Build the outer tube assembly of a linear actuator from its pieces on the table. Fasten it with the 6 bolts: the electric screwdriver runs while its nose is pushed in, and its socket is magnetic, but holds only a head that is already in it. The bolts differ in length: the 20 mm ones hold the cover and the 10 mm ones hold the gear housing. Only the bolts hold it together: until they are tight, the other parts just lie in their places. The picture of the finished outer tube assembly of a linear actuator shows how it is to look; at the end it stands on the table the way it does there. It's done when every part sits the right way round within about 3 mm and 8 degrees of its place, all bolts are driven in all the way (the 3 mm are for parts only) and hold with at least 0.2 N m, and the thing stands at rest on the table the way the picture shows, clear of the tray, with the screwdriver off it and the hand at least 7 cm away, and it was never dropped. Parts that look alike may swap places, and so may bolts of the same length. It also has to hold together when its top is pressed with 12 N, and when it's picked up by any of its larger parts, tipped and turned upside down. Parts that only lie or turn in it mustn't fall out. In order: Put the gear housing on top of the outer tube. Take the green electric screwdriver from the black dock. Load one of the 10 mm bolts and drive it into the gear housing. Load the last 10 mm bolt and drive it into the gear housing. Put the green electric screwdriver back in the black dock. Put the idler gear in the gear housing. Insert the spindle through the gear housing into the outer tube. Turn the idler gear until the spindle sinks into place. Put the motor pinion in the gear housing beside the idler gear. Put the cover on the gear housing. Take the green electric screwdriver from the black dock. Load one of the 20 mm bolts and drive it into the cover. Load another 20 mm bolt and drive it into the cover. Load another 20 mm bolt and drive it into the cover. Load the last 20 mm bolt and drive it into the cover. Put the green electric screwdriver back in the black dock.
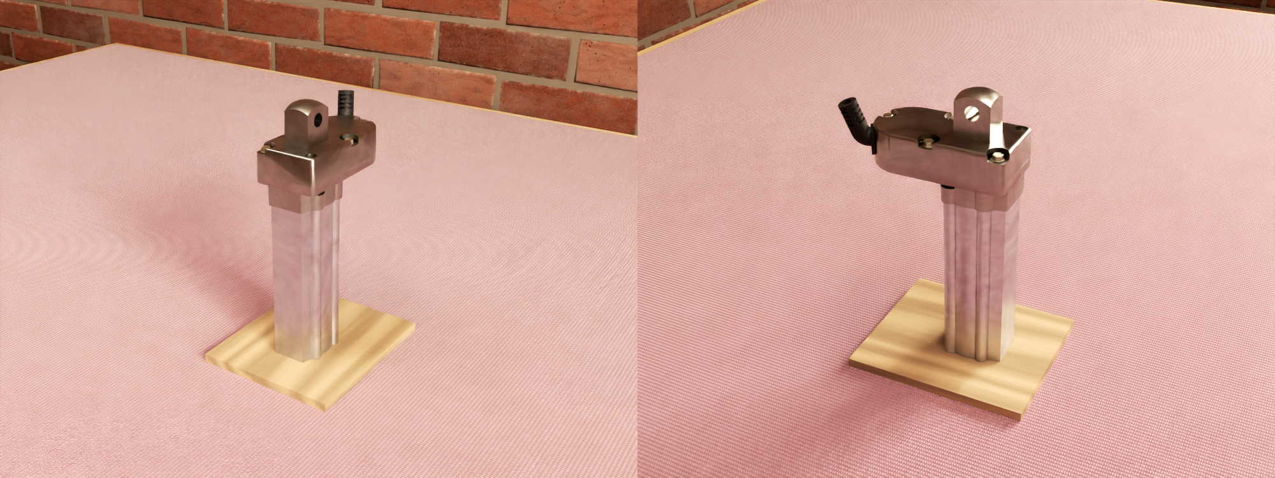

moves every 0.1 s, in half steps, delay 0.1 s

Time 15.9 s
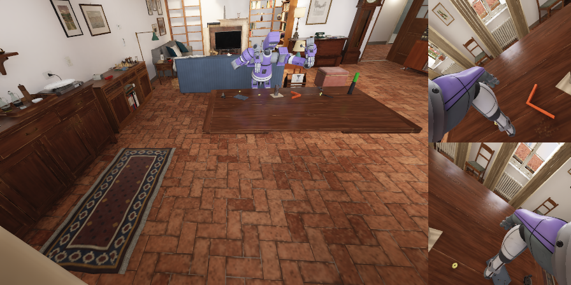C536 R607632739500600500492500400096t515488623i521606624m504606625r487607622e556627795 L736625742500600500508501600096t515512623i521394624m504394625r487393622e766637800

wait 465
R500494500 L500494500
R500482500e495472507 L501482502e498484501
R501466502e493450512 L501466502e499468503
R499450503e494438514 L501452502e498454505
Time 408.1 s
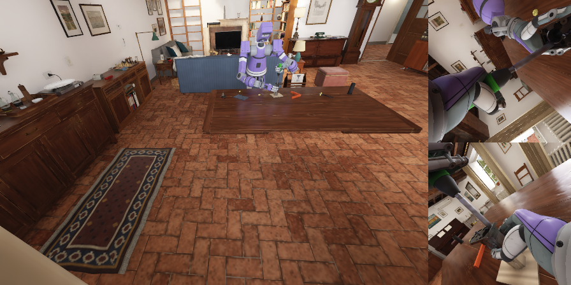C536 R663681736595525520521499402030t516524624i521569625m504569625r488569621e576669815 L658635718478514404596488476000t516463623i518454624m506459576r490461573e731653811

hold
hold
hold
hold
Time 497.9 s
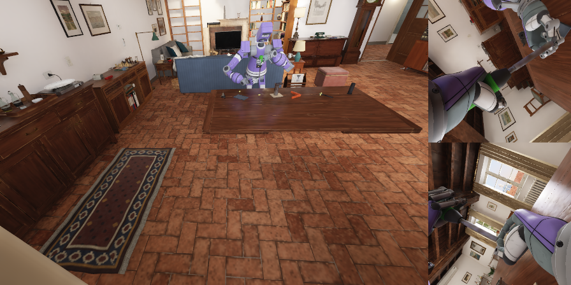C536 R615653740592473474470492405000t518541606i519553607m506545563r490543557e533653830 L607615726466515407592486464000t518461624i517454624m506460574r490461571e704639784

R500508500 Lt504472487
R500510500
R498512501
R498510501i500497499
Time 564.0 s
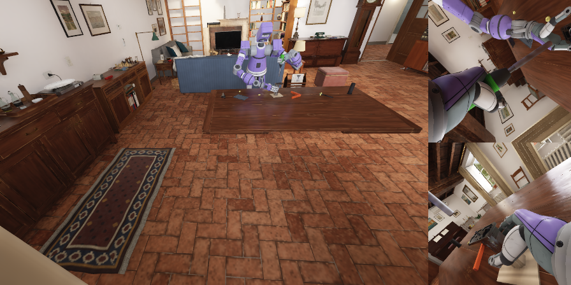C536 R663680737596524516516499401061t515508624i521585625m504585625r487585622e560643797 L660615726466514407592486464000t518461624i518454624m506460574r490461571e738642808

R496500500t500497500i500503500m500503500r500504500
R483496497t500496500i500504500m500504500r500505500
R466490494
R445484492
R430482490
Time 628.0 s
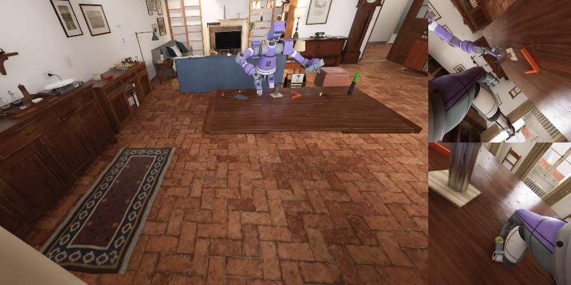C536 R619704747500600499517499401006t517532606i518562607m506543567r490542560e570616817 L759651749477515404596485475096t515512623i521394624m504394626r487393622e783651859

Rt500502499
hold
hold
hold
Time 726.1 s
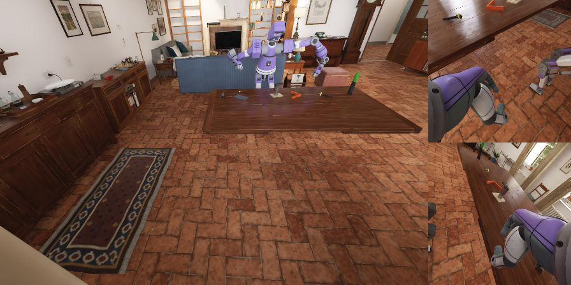C536 R569653828500600501565501424017t517525606i517569607m506544574r490540566e562636909 L821694860478587545538465586017t517476607i517431608m506456574r490460566e797590864

hold
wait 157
L501492497
L504478494
L506458490
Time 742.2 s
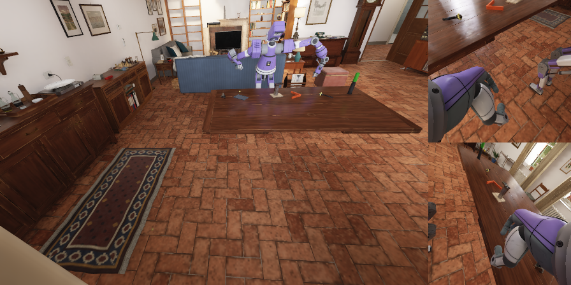C536 R569653828500600501565501424017t517525606i517569607m506544574r490540566e562636909 L821693860478587545538465586017t517476607i517431608m506456574r490460566e797589864

L507440488
L508428485
L507426483
L507438483
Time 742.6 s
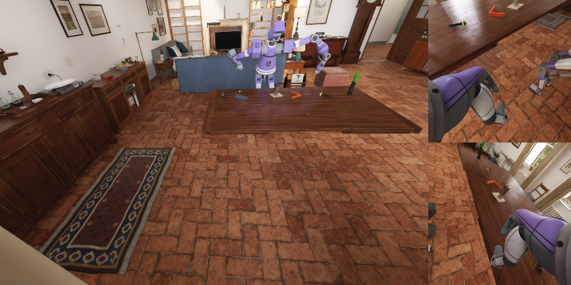C536 R569653828500600501565501424017t517525606i517569607m506544574r490540566e562636909 L822681858479587545538465586017t517476607i517431608m506456574r490460566e794581864

L505454488
L504472494e494488505
hold
hold
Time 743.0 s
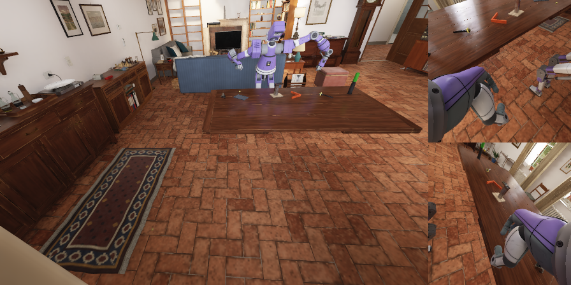C536 R569653828500600501565501424017t517525606i517569607m506544574r490540566e562636909 L824671855478587545538465586017t517476607i517431608m506456574r490460566e792575865

hold
hold
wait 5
L499500498
L500500496
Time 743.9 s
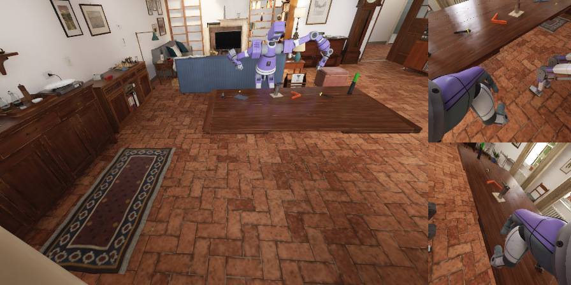C536 R569653828500600501565501424017t517525606i517569607m506544574r490540566e562636909 L824671855478587545538465586017t517476607i517431608m506456574r490460566e792575865

L498502492501504502500
L495504489502506504500
L492504484500506504500
L492504479500508504500
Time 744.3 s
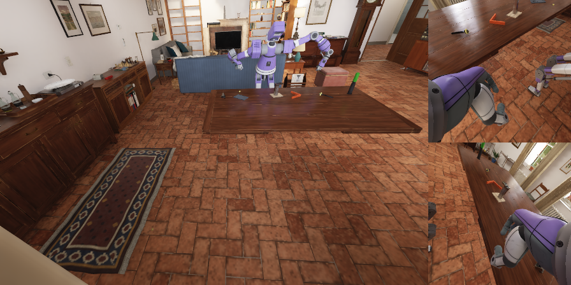C536 R569653828500600501565501424017t517525606i517569607m506544574r490540566e562636909 L823671853478586546541465584017t517476607i517431608m506456574r490460566e792576864

L488506477500510504500
L487508473501512506500
L483508470499514507500
L482508469499514507500
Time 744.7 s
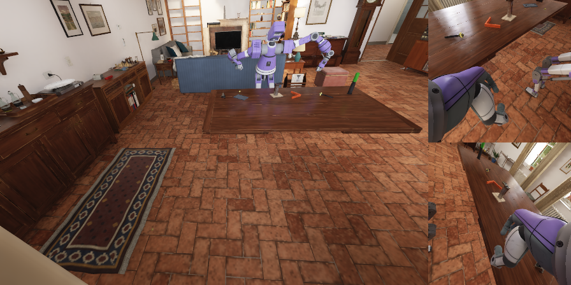C536 R569653828500600501565501424017t517525606i517569607m506544574r490540566e562636909 L820673848478585548549467581017t517476607i517431608m506456574r490460566e793578862

L480510465500516509500e505516478
L478512464501516511500
L476512465499516512500
L473512464499518512500e504524480
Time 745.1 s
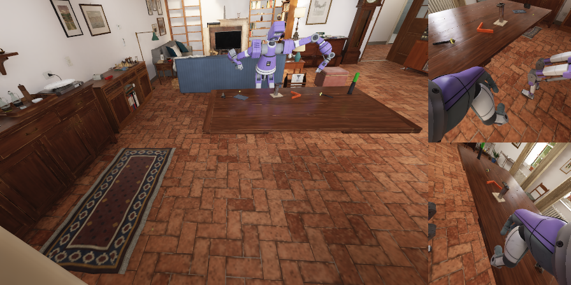C536 R569653828500600501565501424017t517525606i517569607m506544574r490540566e562636909 L816675841478583550560471574017t517476607i517431608m506456574r490460566e794581858

L473512464499520512500
L471514463499518512500
L470514466500518513500e504528480
L470514470500518513500
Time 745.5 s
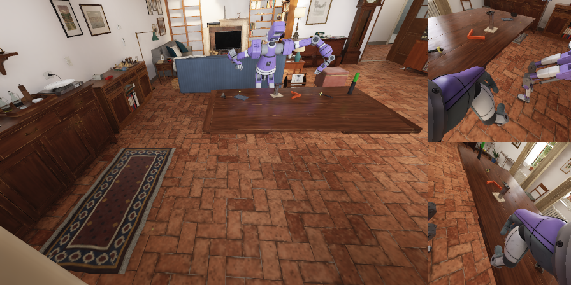C536 R569653828500600501565501424017t517525606i517569607m506544574r490540566e562636909 L810677833478582553572477565017t517476607i517431608m506456574r490460566e795587854

L471514472500518513500
L472512474498516514500e503534487
L473512478498516514500
L474510479498514514500
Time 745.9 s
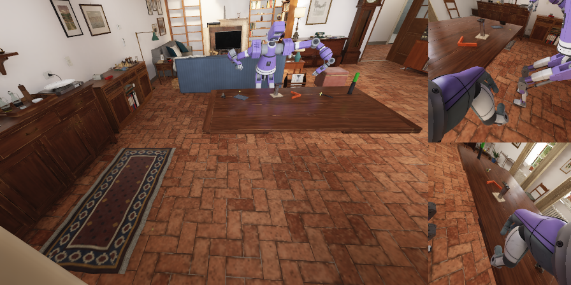C536 R569653828500600501565501424017t517525606i517569607m506544574r490540566e562636909 L804680827477580556582485555017t517476607i517431608m506456574r490460566e796594851

L479508484497512513500e503534496
Re501494502 L484508490499512512500
L488506493499510512500e504536503
Re502490504 L493504499499506512500
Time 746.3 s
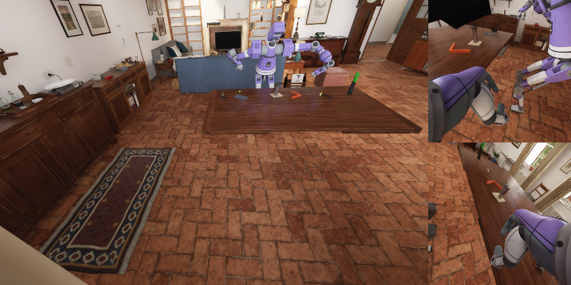C536 R569653828500600500565500424017t517525606i517569607m506544574r490540566e561637909 L800681824475579557588494547017t517476607i517431608m506456574r490460566e797603851

L496506506499504512500e502536508
L504496509497502508500e502524513
L505498515498500510500e502530521
L505492515495494512500e503534532
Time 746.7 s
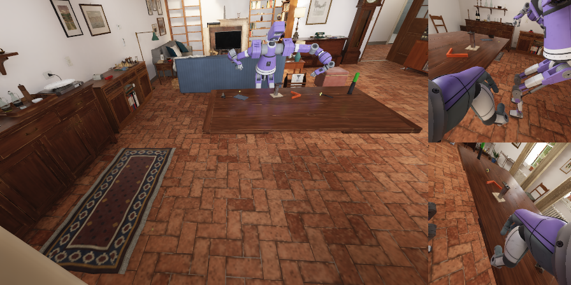C536 R569653828500600501565501424017t517525606i517569607m506544574r490540566e561636909 L800682825470577556589501545017t517476607i517431608m506456574r490460566e797609853

Re499506498 L500490513489484519500e502536544
L491474500474470533500
L480448478452454553500e493554572
L482418464432440569500e487560582
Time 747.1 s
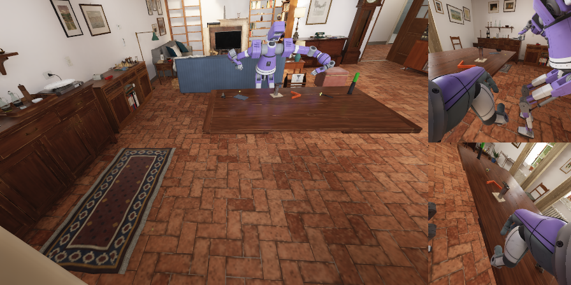C536 R569653828500600501565501424017t517525606i517569607m506544574r490540566e562636909 L798678826448576539578524557017t517476607i517431608m506456574r490460566e797618862

L500398469420436573500e477562580
L522386482415434571500
L543384497414434565500e465562569
L564388513416430560500e462558568
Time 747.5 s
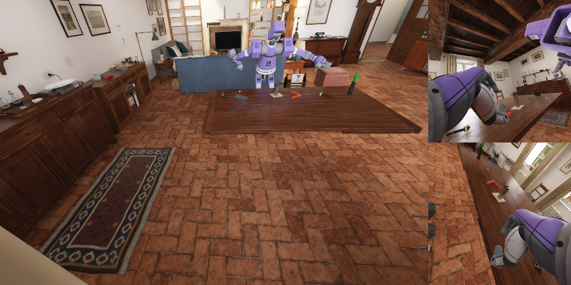C536 R569653828500600501565501424017t517525606i517569607m506544574r490540566e562635909 L798655818415543469525584548017t517476607i517431608m506456574r490460566e793630879

L586388525418420556500e457552566
L601398528430412552500e454546565
L609412522447408551500e453536563
L601440510472418547500e458524554
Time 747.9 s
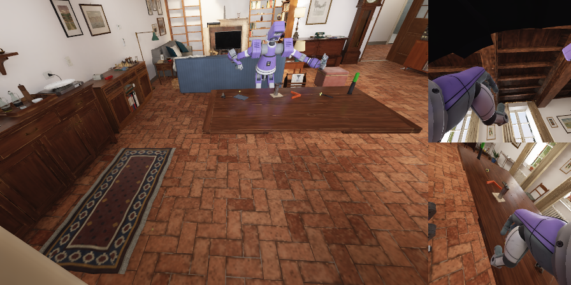C536 R569653828500600501565501424017t517525606i517569607m506544574r490540566e562636909 L818630821447483417477597495017t517476607i517431608m506456574r490460566e784640893

L589462500492430546500e463516547
L574484492506442544500e467510545
L562500490516452541500
L550514489524458539500e470502539
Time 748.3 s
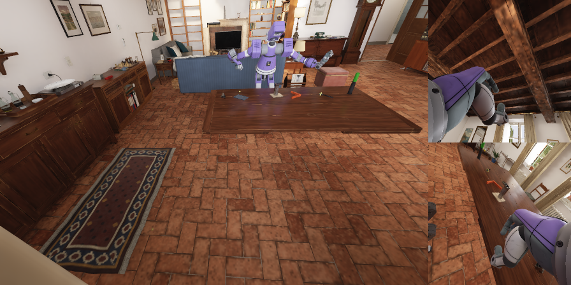C536 R569653828500600501565501424017t517525606i517569607m506544574r490540566e562636909 L839622821499472404456587475017t517476607i517431608m506456574r490460566e777643904

L539524489530466539500
L529534490536474536500
L522538496540478532500e473498531
L517542503544484530500
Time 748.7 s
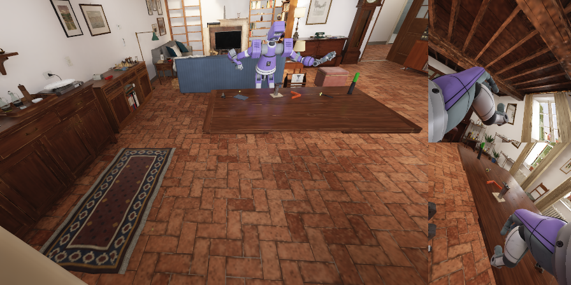C536 R569653828500600501565501424017t517525606i517569607m506544574r490540566e562636909 L847627821524493403442579480017t517476607i517431608m506456574r490460566e771644911

L512542512544488525500e479496526
L510542520542492522500
L509540527543494519500
L508534534541498515500e485496514
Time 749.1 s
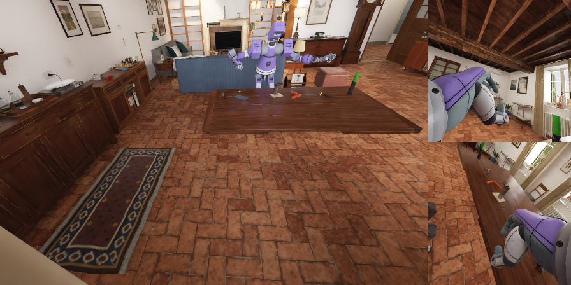C536 R569653828500600501565501424017t517525606i517569607m506544574r490540566e561636909 L851639824532532411428569499017t517476607i517431608m506456574r490460566e766643917

L507532541540502514500e488486517
L504526545538504513500e489492514
L499522547535506512500e487498511
L492518546531508509500e489498510
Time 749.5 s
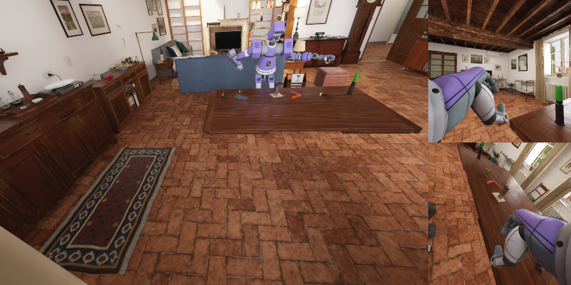C536 R569653828500600501565501424017t517525606i517569607m506544574r490540566e562636909 L852646834526559424421559518017t517476607i517431608m506456574r490460566e763642920

L489514546529512508500e489496510
L485512546526514507500e491498509
L481506543521516507500e491496509
L477504540519516506500e491498509
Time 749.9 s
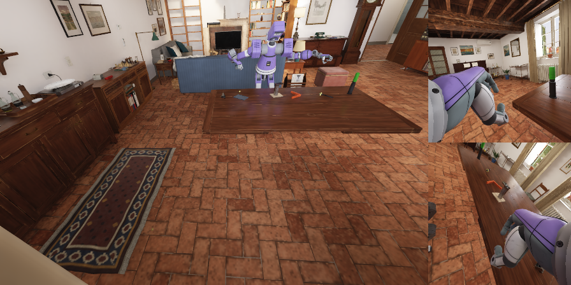C536 R569653828500600501565501424017t517525606i517569607m506544574r490540566e562635909 L849650844516574435420549536017t517476607i517431608m506456574r490460566e761642922

L476500537517516503500
L475498535514516502500e492498506
L475496530513518503500
L474498528511516504500e495500503
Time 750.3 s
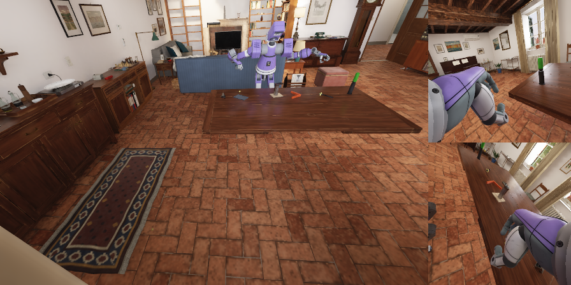C536 R569653828500600500565501424017t517525606i517569607m506544574r490540566e562636909 L844650851508581442424542549017t517476607i517431608m506456574r490460566e759641924

L475498526510516502500
L478496522507514501500e496502502
L481494520506512499500
L484496517504510500500
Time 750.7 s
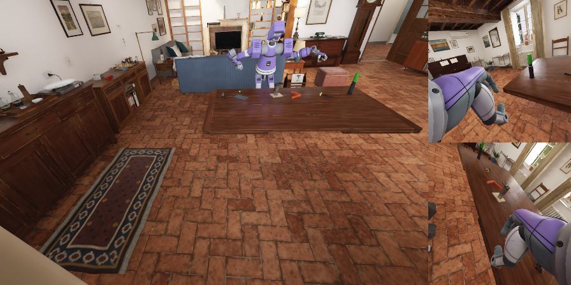C536 R569653828500600501565501424017t517525606i517569607m506544574r490540566e562635909 L837650857500585448430537561017t517476607i517431608m506456574r490460566e757641925

L487496513503510501500
L489498510503508501500e502502499
L492498506
hold
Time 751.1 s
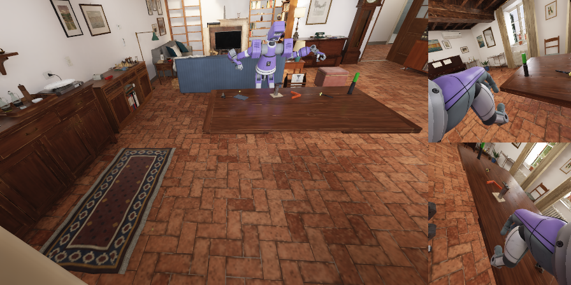C536 R569653828500600501565501424017t517525606i517569607m506544574r490540566e562636909 L834649860497587450434536566017t517476607i517431608m506456574r490460566e757640925

hold
L500500500500502500500
hold
hold
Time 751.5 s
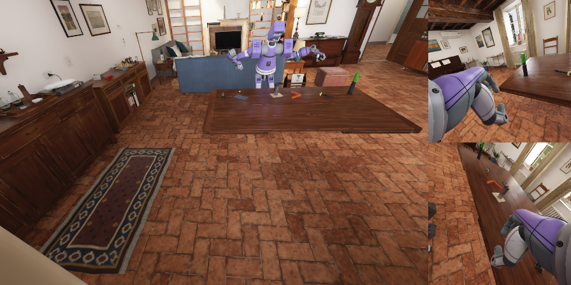C536 R569653828500600501565501424017t517525606i517569607m506544574r490540566e561636909 L834649860496587450434535567017t517476607i517431608m506456574r490460566e757641925

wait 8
L500504500
L500518500
L500536500
L500558500
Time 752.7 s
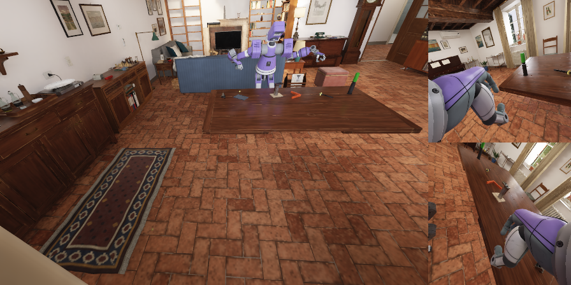C536 R569653828500600501565501424017t517525606i517569607m506544574r490540566e561636909 L834651860496587450434535567017t517476607i517431608m506456574r490460566e756641925

L498574501
L500578500
L500576500502498499500
L500558500
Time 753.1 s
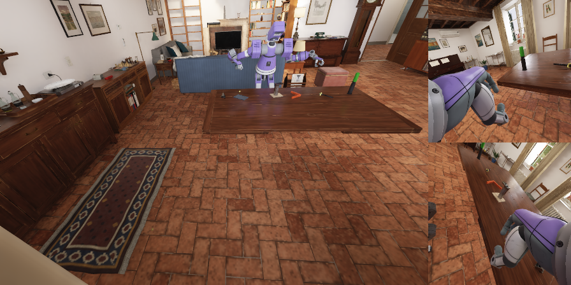C536 R569653828500600501565501424017t517525606i517569607m506544574r490540566e561636909 L834665860496587450434535567017t517476607i517431608m506456574r490460566e753648922

L500542500
L500520500
hold
hold
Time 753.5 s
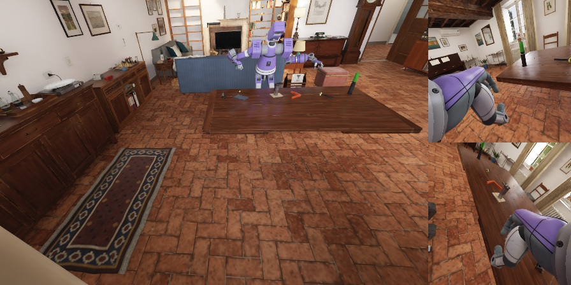C536 R569653828500600501565501424017t517525606i517569607m506544574r490540566e561636909 L834674860497587451434535566017t517476607i517431608m506456574r490460566e752652920

hold
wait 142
L503500501500498500500
L502500504500492500500
L504500507500486500500
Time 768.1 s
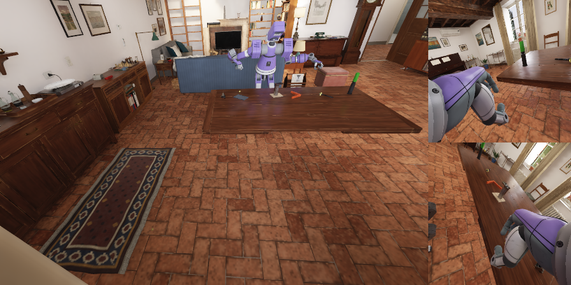C536 R569653828500600501565501424017t517525606i517569607m506544574r490540566e561636909 L834674860497587451433535566017t517476607i517431608m506456574r490460566e752652920

L504500509500478500500
L507500510500470500500
L506500513500466500500
L507500514500464500500
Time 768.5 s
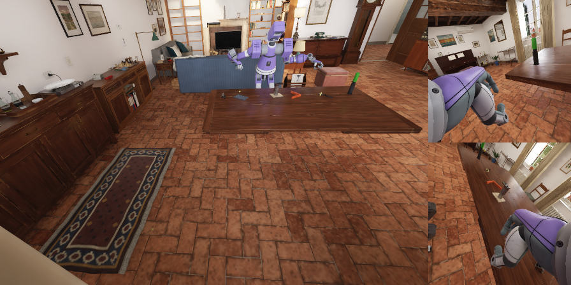C536 R569653828500600501565501424017t517525606i517569607m506544574r490540566e561636909 L836674862506587451422535552017t517476607i517431608m506456574r490460566e747653922

L509500513500462500500
L508500512500464500500
L508500512500464500500
L508500512500464500500
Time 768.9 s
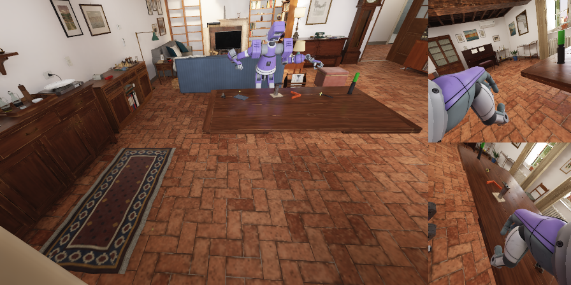C536 R569653828500600501565501424017t517525606i517569607m506544574r490540566e561636909 L838674866519587455411535530017t517476607i517431608m506456574r490460566e741654923

L508500512499464498500
L508500512499462498500
L510500511500462500500
L510500511500462500500
